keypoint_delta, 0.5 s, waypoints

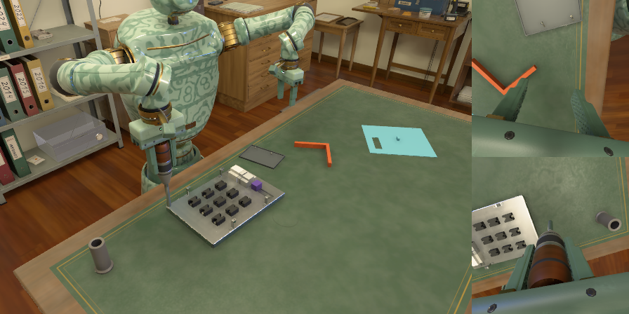R -172 489 683, 0 100 -1, -76 0 -66, 38. L 181 577 1214, -1 100 -1, -51 0 86, 60. Base. Camera 775, 0 57 82, 100 1 0

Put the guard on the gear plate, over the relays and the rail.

R499499499493500495508500508 L500500500 B496573417
